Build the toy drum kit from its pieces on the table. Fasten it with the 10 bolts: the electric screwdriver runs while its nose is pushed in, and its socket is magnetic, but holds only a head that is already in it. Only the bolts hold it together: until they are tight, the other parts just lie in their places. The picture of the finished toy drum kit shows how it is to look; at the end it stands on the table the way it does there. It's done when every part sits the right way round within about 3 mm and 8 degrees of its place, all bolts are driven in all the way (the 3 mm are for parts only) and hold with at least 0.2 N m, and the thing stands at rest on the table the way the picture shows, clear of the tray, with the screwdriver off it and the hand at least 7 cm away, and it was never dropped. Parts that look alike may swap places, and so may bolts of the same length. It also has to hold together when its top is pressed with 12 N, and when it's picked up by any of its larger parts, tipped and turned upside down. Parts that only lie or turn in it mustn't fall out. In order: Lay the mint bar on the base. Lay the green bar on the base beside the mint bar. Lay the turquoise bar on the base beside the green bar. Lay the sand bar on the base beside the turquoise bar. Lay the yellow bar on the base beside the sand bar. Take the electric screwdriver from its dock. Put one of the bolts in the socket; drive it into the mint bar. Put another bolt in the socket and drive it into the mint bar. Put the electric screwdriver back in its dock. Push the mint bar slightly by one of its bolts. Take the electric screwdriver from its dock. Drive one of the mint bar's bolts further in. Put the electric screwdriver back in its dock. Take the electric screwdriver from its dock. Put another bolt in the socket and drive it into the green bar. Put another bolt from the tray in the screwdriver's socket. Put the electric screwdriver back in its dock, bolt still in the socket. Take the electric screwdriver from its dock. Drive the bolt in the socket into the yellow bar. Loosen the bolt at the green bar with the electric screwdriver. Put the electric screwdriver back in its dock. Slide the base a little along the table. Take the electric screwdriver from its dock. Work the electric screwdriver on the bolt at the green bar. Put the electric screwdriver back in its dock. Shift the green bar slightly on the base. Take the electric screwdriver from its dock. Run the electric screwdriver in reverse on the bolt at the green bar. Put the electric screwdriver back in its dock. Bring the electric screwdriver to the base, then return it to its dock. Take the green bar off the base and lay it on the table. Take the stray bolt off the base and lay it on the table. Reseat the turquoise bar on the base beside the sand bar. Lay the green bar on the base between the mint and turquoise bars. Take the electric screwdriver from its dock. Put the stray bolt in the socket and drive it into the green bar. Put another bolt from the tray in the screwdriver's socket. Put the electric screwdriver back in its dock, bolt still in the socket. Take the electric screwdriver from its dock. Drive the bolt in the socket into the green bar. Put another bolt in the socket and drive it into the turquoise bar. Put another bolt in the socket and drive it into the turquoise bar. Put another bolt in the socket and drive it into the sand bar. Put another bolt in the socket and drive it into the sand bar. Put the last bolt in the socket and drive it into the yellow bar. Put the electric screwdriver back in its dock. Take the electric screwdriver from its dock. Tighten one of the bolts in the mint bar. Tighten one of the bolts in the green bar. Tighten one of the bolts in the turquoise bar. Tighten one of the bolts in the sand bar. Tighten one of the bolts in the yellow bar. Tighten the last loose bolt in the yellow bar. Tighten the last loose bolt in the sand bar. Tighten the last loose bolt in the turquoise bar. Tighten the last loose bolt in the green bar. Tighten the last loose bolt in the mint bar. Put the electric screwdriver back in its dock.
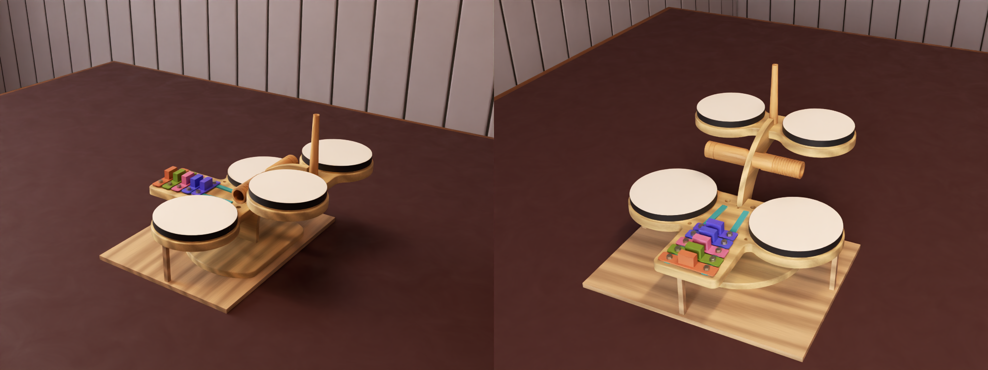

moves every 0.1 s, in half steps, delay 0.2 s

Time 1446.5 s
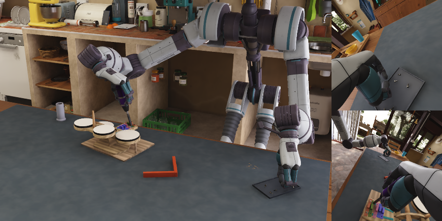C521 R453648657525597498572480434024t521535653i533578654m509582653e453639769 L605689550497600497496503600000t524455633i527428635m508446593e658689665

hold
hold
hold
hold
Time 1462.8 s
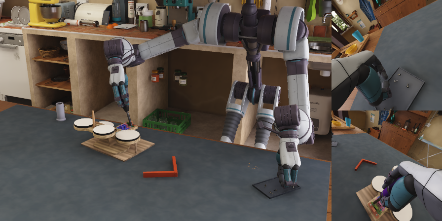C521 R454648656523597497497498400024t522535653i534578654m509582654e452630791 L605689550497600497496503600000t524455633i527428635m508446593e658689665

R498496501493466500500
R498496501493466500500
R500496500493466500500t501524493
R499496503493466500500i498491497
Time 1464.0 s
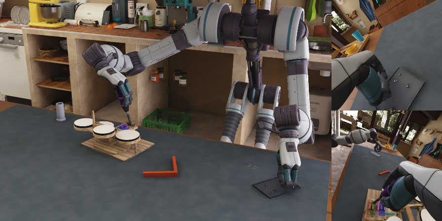C521 R453648657525597497562482424025t522535653i533578654m509582654e453637774 L605689550497600497496503600000t524455633i527428635m508446593e658689665

R500496500499488498500
Ri499492498
R501496502500500500500
hold
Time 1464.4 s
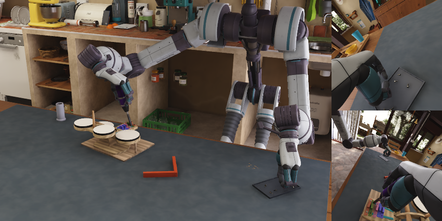C521 R453648657526597498573479434025t521535653i533578654m509582654e453638770 L605689550497600497496503600000t524455633i527428635m508446593e658689665

hold
R500496500t501522493
Rm499488495
hold
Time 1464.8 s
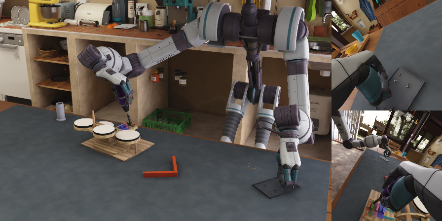C521 R453648657525597498572479434024t521535653i534578654m509582654e453638770 L605689550497600497496503600000t524455633i527428635m508446593e658689665

hold
hold
hold
hold
hold
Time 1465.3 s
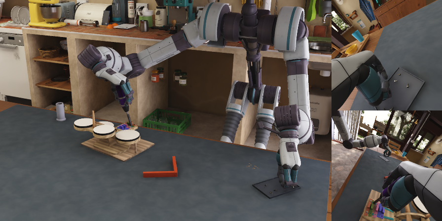C521 R453648657525597498572479434024t521535653i534578654m509582654e453638770 L605689550497600497496503600000t524455633i527428635m508446593e658689665

hold
hold
hold
hold
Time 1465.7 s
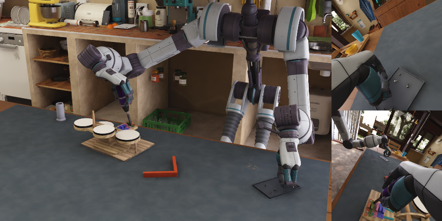C521 R453648657525597498572479434024t521535653i534578654m509582654e453638770 L605689550497600497496503600000t524455633i527428635m508446593e658689665

hold
hold
hold
hold
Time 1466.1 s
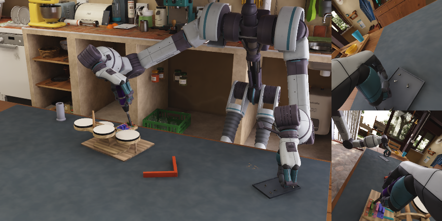C521 R453648657525597498572479434024t521535653i534578654m509582654e453638770 L605689550497600497496503600000t524455633i527428635m508446593e658689665

hold
hold
hold
hold
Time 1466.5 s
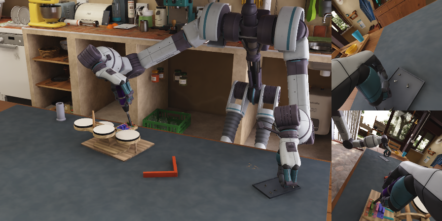C521 R453648657525597498572479434024t521535653i534578654m509582654e453638770 L605689550497600497496503600000t524455633i527428635m508446593e658689665

hold
hold
hold
hold
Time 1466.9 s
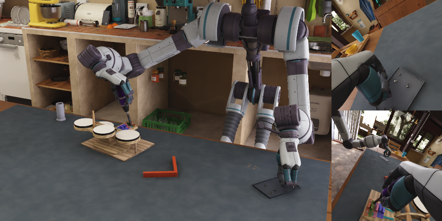C521 R453648657525597498572479434024t521535653i534578654m509582654e453638770 L605689550497600497496503600000t524455633i527428635m508446593e658689665

hold
hold
R500494500
hold
R500494500503510501500
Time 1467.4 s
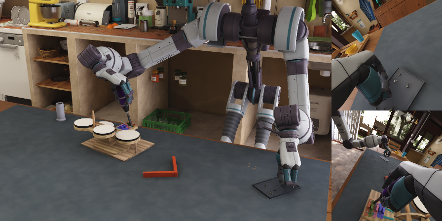C521 R453648657525597498572479434024t521535653i534578654m509582654e453638770 L605689550497600497496503600000t524455633i527428635m508446593e658689665

R500496500506522501500
R502496499507530500500m500487495
R503498501507534500500
R503498501507534500500
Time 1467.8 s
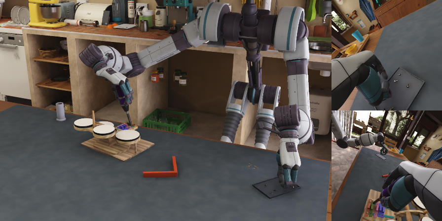C521 R453647657525597498561483423024t521535653i534578654m509582654e453637774 L605689550497600497496503600000t524455633i527428635m508446593e658689665

R501498502507534500500
R500498500507532500500
R500498500507532500500
R503498501506534501500
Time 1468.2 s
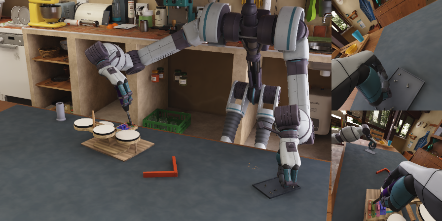C521 R453647657524597498543487411024t521535653i534578654m509582654e453635781 L605689550497600497496503600000t524455633i527428635m508446593e658689665

R503498501506534501500i498492497
R503498501506532499500
R500498500506532499500t501523493
R500498500507534500500t501524493
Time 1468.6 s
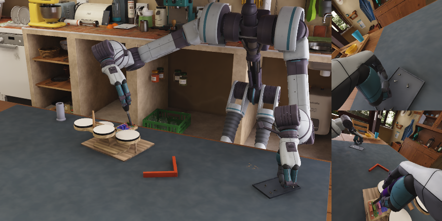C521 R453647657524597497521492402024t521535653i533578654m509582654e452632788 L605689550497600497496503600000t524455633i527428635m508446593e658689665

R500498500507534500500i498491497m500486494
R502498499506532501500
R502498499506532501500
R502498499508532502500
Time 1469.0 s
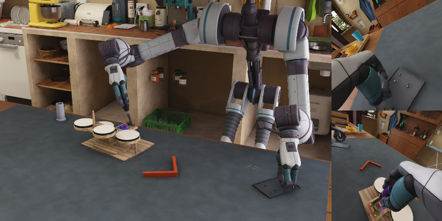C521 R453647656524597497496497400024t521535653i533578654m509582654e452628792 L605689550497600497496503600000t524455633i527428635m508446593e658689665

R502498499508532502500t502525492
R502498499507532500500
R501498497507534500500m499486495
R502498499507534500500
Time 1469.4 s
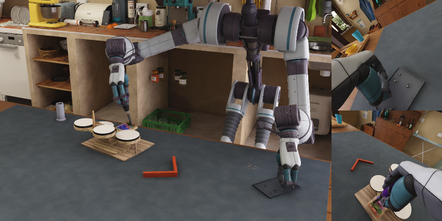C521 R453647656523597497470504405024t521535653i533578654m509582654e451626793 L605689550497600497496503600000t524455633i527428635m508446593e658689665

R502498499507532500500
R500500500507532500500
R501500497507532500500
R502500499506524501500
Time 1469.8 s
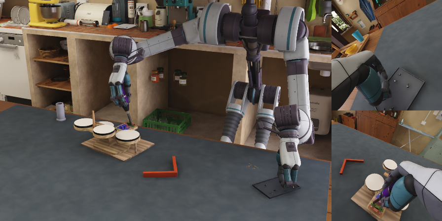C521 R453647656522597497451508413024t521535653i533578654m509582654e451626791 L605689550497600497496503600000t524455633i527428635m508446593e658689665

hold
hold
Rm500485494
hold
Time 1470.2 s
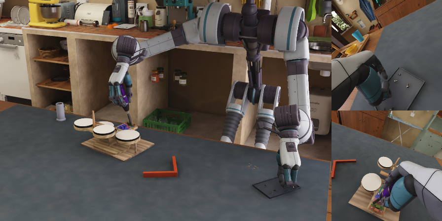C521 R454647656521598497442510419024t521535653i533578654m509582654e450626789 L605689550497600497496503600000t524455633i527428635m508446593e658689665

hold
hold
hold
hold
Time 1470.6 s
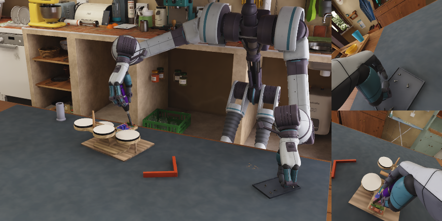C521 R454647656521598497442510419024t521535653i533578654m509582654e450626789 L605689550497600497496503600000t524455633i527428635m508446593e658689665

hold
hold
hold
hold
